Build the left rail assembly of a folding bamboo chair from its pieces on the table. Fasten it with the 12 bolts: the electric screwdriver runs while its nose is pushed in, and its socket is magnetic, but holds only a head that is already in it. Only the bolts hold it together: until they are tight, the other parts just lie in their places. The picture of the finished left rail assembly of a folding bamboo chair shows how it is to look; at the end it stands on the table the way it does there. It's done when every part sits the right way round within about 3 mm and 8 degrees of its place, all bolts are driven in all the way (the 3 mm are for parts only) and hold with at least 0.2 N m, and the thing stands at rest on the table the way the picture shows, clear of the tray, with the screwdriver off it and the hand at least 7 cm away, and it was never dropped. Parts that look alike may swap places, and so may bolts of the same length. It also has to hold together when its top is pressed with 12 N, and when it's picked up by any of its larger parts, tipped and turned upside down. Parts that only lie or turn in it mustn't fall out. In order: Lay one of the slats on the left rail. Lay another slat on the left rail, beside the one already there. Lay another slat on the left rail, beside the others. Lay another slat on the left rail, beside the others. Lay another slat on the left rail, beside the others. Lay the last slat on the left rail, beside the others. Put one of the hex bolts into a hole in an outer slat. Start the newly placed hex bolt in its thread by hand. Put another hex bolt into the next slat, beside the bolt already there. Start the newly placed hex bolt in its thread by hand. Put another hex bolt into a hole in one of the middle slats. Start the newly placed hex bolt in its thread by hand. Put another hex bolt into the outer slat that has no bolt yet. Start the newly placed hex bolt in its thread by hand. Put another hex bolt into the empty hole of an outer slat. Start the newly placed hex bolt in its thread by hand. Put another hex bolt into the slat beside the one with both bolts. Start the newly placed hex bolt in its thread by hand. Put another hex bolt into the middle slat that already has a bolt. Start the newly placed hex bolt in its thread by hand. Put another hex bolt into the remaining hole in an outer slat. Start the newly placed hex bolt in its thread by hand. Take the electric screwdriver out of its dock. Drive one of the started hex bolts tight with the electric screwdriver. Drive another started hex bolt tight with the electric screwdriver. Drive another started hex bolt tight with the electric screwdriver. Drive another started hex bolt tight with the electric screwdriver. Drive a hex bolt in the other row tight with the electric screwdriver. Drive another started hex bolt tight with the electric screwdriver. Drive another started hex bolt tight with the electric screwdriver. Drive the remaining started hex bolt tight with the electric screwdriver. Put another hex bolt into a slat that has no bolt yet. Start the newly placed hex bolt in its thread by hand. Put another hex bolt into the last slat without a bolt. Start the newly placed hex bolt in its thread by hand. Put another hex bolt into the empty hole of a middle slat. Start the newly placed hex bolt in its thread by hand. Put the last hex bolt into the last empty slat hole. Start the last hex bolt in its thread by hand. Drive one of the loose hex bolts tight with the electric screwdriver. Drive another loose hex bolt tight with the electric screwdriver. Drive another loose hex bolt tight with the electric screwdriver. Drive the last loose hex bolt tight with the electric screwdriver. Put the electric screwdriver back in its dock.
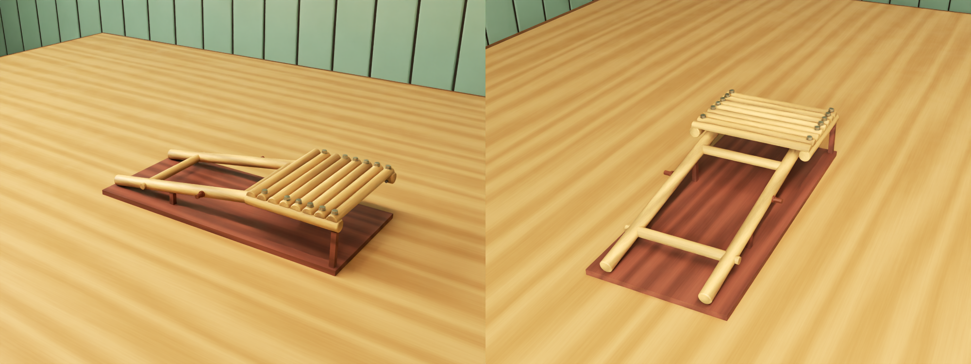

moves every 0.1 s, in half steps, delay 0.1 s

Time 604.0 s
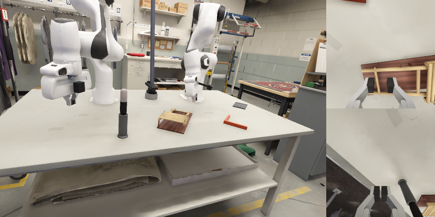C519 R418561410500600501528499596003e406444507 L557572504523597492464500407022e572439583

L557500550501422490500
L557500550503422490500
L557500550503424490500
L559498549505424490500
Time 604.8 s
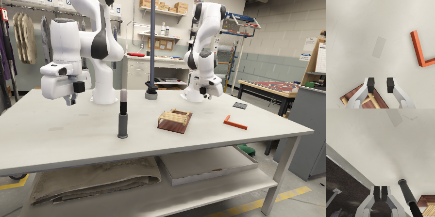C519 R418560410500600501528499596003e406444507 L581572525526593525569500428022e575437592

L555500546509424495500
L555500546508424497500
L555500548510424499500
L553498548510424499500
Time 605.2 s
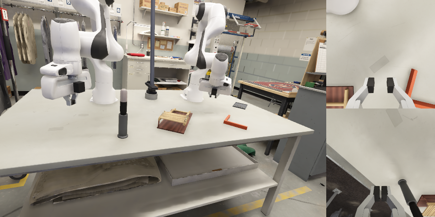C519 R418561410500600501528499596003e406444507 L593572535509591541597501477022e578436594

L553498548510424499500
L553498546508424501500
L555498546508424503500
L558498544508424505500
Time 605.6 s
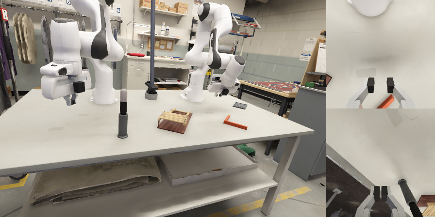C519 R418561410500600501528499596003e406444507 L604571545484588545595501533022e582436596

L558500540508424505500
L556500540508424505500
L554500540507424507500
L556498542505424509500
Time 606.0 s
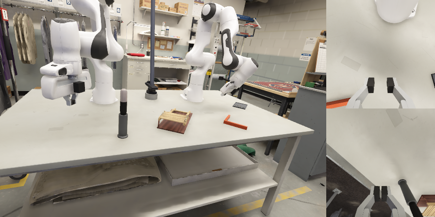C519 R418561410500600501528499596003e406444507 L614571553461585535568501574022e586436598

L558500542503424508500
L558500542503424508500
L556500542501424508500
L558496540499426508500
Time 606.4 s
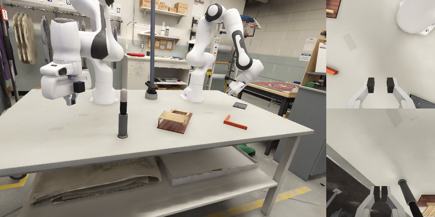C519 R418560410500600501528499596003e406444507 L627571563441581506510501599022e591437600

L560496541499424508500
L562498541499424508500
L560500541497424508500
L558504538495426506500
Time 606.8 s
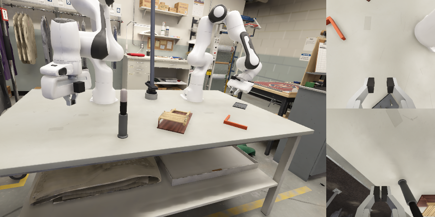C519 R418560410500600501528499596003e406444507 L639570572443577472456500590022e595437603

L558516536493426505500
L558530536494430503500
L554546536494434503500
L546558535494440501500
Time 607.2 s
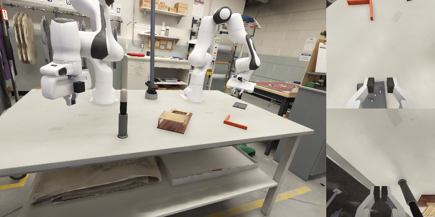C519 R418560410500600501528499596003e406444507 L651573580463573443416500554022e600439603

L535568530496450502500
L528570523496462502500e576546448
L520562516498474500500
L513548509498484500500
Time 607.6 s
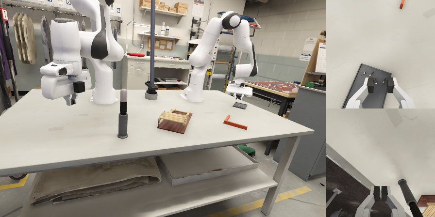C519 R418560410500600501528499596003e406444507 L660586586486571431402500520022e615447594

L508530501498492500500
L502520498
L502508498
hold
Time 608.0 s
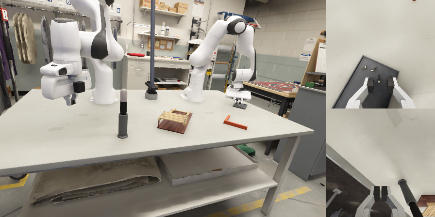C519 R418560410500600501528499596003e406444507 L662594588491570429401500512022e623453590

L500500500
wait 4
L500502500500500500488
L502506498
L504510498500498500500
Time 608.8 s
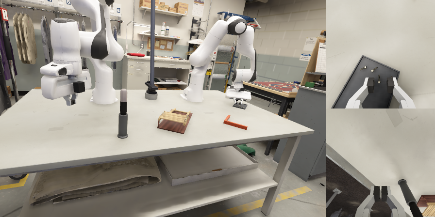C519 R418561410500600501528499596003e406444507 L662594588491570429401500512022e623453589

L502510500
L500508500500498500500
L502504500500498498500
L502504500
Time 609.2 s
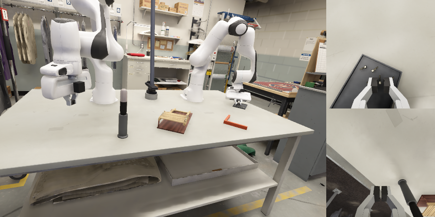C519 R418560410500600501528499596003e406444507 L662596587492570429401500511010e625454588

L502504500500496500500
L500504500
L500504502
hold
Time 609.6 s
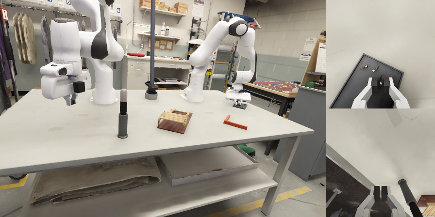C519 R418560410500600501528499596003e406444507 L663597587494570429400500509010e625455588

L500502500
L500502500
hold
L500502500
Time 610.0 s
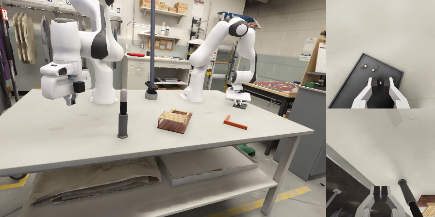C519 R418560410500600501528499596003e406444507 L663598588494570429400500509010e626455588

hold
L500502500
hold
L500500500
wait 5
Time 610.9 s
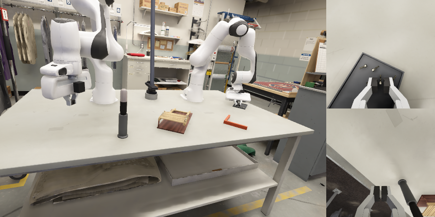C519 R418560410500600501528499596003e406444507 L663598588494570429400500509010e626455588

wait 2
L500500500500500500497
hold
L498500500
hold
L500500500500500500497
hold
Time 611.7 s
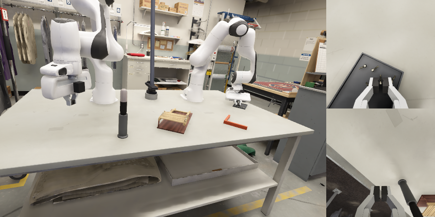C519 R418560410500600501528499596003e406444507 L662598588494570429400500509006e626455588

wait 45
L500498500
L500494498
L500484496
L497476492500502500500
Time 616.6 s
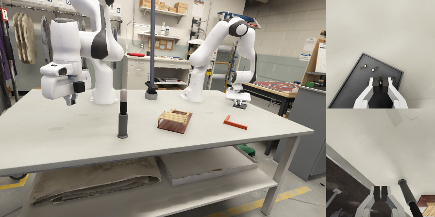C519 R418560410500600501528499596003e406444507 L663597587494570429400500509006e626455588

L492470479500506500500
L488468464500510500500
L482466444500514500500
L472470427502518500500
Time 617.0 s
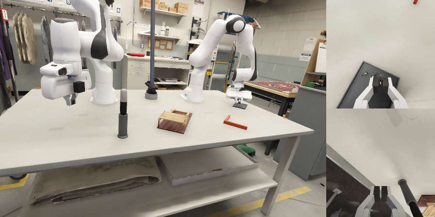C519 R418560410500600501528499596003e406444507 L661591583491570429401501512006e619450590

L463480412502522500500
L458492405500524500500
L458500403500524500500
L458502401500524500500
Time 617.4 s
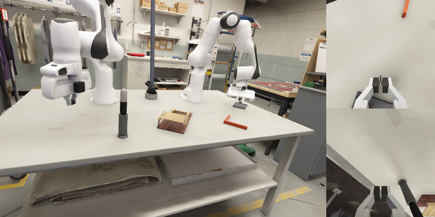C519 R418560410500600501528499596003e406444507 L655587566481570431404500527006e611446588

L459502399500526500500
L459502399498526500500
L459498399498524500500
L456496401500524500500
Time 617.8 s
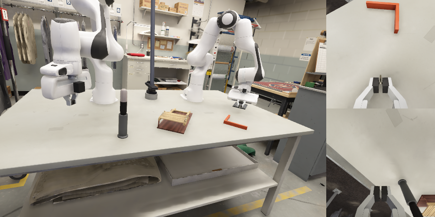C519 R418560410500600501528499596003e406444507 L647588547470570436409500542006e608447581

L456496401500524500500
L458498401500524500500
L458500401500526500500
L456502401500526500500
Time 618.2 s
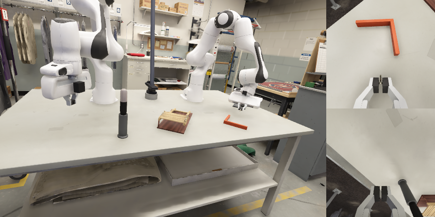C519 R418560410500600501528499596003e406444507 L638587524458570443419500559006e605448573

L456502403498526500500
L454500405498528500500
L454498408498528500500
L453498410500528500500
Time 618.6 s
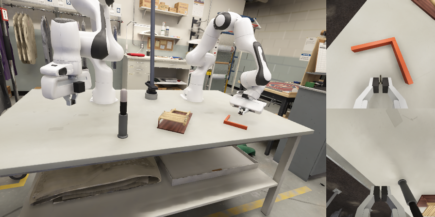C519 R418560410500600501528499596003e406444507 L629587503447570452433500574006e603453565

L453496410500528498500
L452492406498530498500
L448490406498530500500
L449490410500530498500
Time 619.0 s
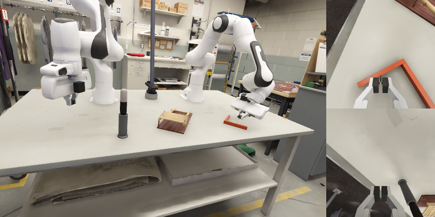C519 R418560410500600501528499596003e406444507 L620587486439570463448500585006e600458556

L445492414500532496500
L439492415501534494500
L435492416501536494500
L432488418499538492500
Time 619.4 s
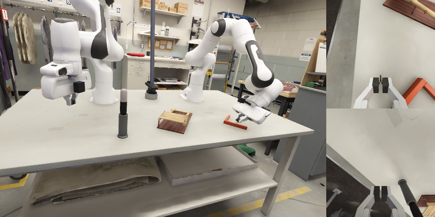C519 R418560410500600501528499596003e406444507 L608585465433572481473499596006e597465548

L432490422499538490500e466540460
L430490426500536486500
L425492432498534482500
L422490437496530477500
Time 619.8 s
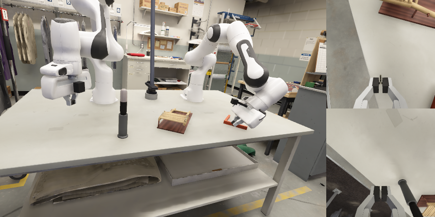C519 R418560410500600501528499596003e406444507 L594582449436577500500500600006e591474540

L414490442495526471500
L407490450492522465500
L402490459488518461500
L403490471488514459500
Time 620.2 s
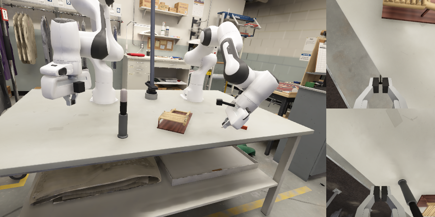C519 R418560410500600501528499596003e406444507 L577580436454588510520500598006e580479535

L403490485487510456500
L406490498485508456500
L404486512484504458500
L405484522486502458500
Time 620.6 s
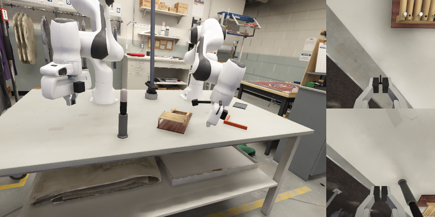C519 R418561410500600501528499596003e406444507 L559579432479598506528500596006e563477537

L402482534486502458500
L403484542486500460500
L406488552486500460500
L413490559488500462500e417492559
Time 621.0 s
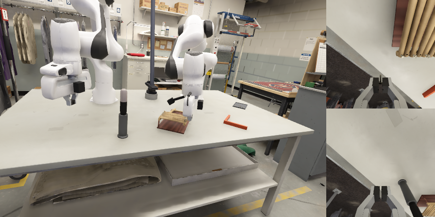C519 R418561410501600501528499596003e406444507 L536575438512599496530500596006e545472546

L417492563488500462500
L421494562488500464500
L423496558490500467500
L430496553491500469500
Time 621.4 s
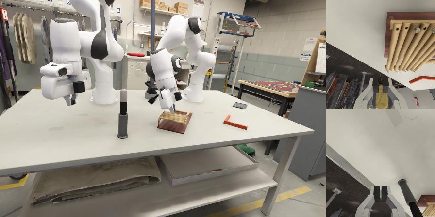C519 R418561410501600501528499596003e406444507 L518573449537592488530501595006e529472557

L443498542493500475500
L460502532494500481500
L478502518497500488500
L489504511499500492500
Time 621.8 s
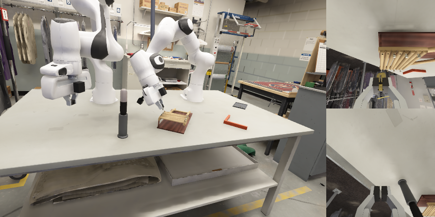C519 R418560410500600501528499596003e406444507 L506572457552584483530501595006e520475565

L498502502
hold
hold
hold
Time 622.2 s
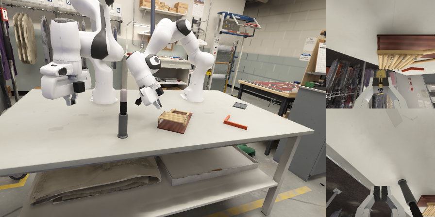C519 R418560410500600501528499596003e406444507 L504573459556581482530500595006e518476566

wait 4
L500504500
L500508500
L500518500e490514501
L500526498e481522504
L498530500
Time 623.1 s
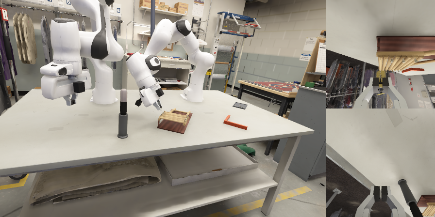C519 R418560410500600501528499596003e406444507 L504575459556581483530500596006e518477565

L500528500
L500522502e492514499
L502518502e489514505
L500508500
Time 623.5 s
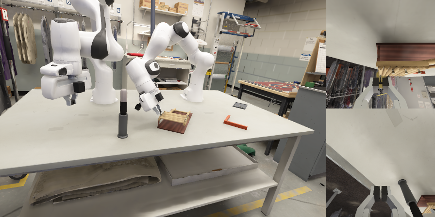C519 R418561410500600501528499596003e406444507 L504581459556581483530500596006e515481565

L500504500e491510507
hold
hold
hold
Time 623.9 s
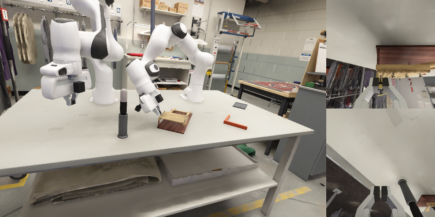C519 R418560410500600501528499596003e406444507 L504582459556581483530500595006e513483567

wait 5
L500502500
L500504500
L500506500
hold
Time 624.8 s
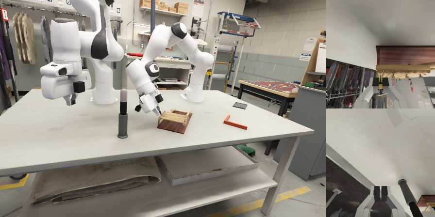C519 R418560410500600501528499596003e406444507 L504582459556581483530500595006e513483567

L500504498
L500504498
hold
hold
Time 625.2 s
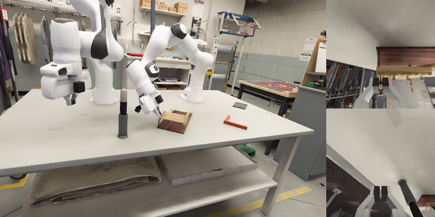C519 R418560410500600501528499596003e406444507 L504583459556581483530500595006e513484566

hold
hold
hold
hold
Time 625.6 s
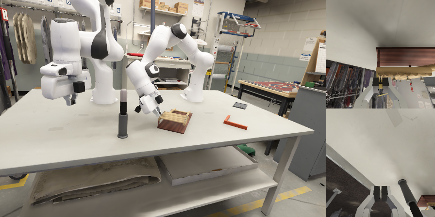C519 R418560410500600501528499596003e406444507 L504583459556581483530500595006e513484566

hold
L500502500
hold
hold
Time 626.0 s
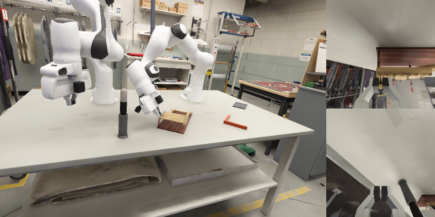C519 R418560410500600501528499596003e406444507 L504583459556581482530500595006e513484566

L500502500
hold
L500504500
hold
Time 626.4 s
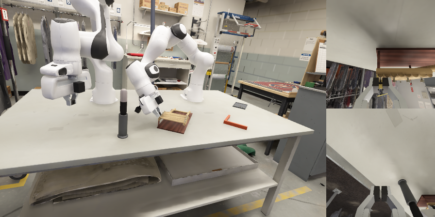C519 R418560410500600501528499596003e406444507 L504584459556581483530500595006e513484566

L500504500
L498502500
L500504500
hold
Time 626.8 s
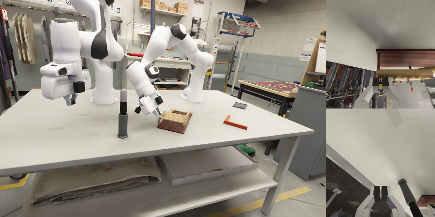C519 R418560410500600501528499596003e406444507 L504584459556581483530500595006e513485566

hold
hold
hold
hold
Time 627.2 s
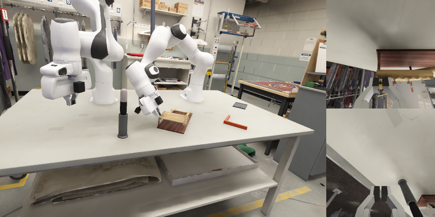C519 R418560410500600501528499596003e406444507 L504585459556581482530500595006e513485566

hold
hold
hold
hold
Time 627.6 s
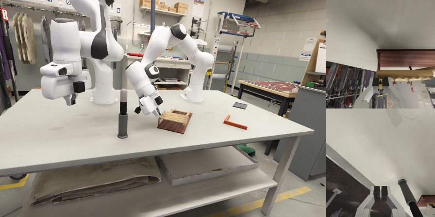C519 R418560410500600501528499596003e406444507 L504585459556581482530500595006e513485566

L502500500500500500507
hold
hold
L500502500
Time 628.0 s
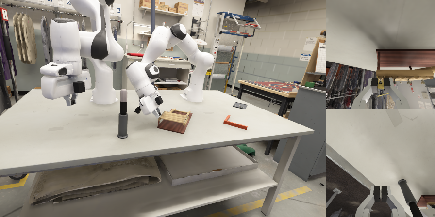C519 R418560410500600501528499596003e406444507 L504584459556581482530500595010e513485566

L500500500502500502500
L500498500503500506500
L500496498505500513500
L502496496506500523500
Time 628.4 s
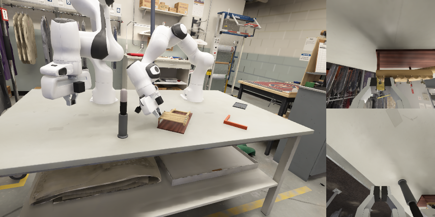C519 R418560410500600501528499596003e406444507 L504584459553583484530500595013e514484565

L502496496509498529500
L500496498512500536500
L500496498512500539500
L502494498512500539500
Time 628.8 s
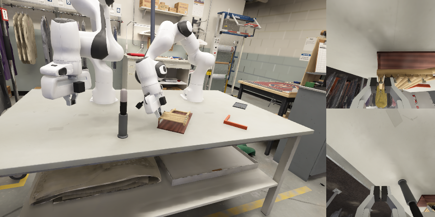C519 R418560410500600501528499596003e406444507 L504584458534593489530500595013e520478562

L502496498514498540500
L500496500512496538500
L502498498509492531500
L500500502508492521500
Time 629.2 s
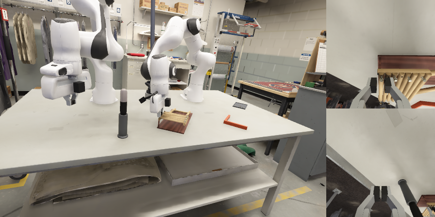C519 R418560410500600501528499596003e406444507 L505583458508600497528500596013e530472557

L502500500504492515500
L500500500501492508500
L500500500502494502500
hold
